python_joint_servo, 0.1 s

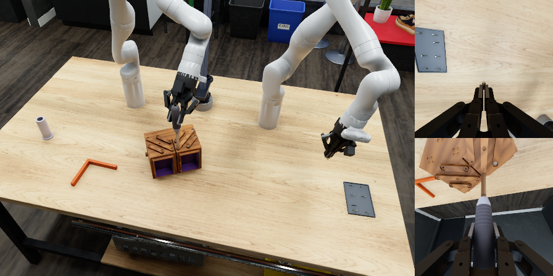R joints 41 24 -33 97 58 71 70, 435 9 298, 64 -14 -76, 23 97 1, 29. L joints -54 25 -18 100 -2 64 30, 384 551 197, 0 -20 -98, 15 -97 20, 2. Camera 1250 296 1046, -69 -15 -70, -22 98 1
right.servo_j([0.723, 0.419, -0.576, 1.694, 1.014, 1.239, 1.222])
right.gripper.move(0.029)
left.servo_j([-0.949, 0.429, -0.316, 1.742, -0.033, 1.109, 0.524])
left.gripper.move(0.002)

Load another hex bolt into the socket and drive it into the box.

right.servo_j([0.724, 0.428, -0.574, 1.704, 1.017, 1.226, 1.209])
right.gripper.move(0.000)
left.servo_j([-1.004, 0.454, -0.406, 1.751, -0.096, 1.155, 0.755])
left.gripper.move(0.000)
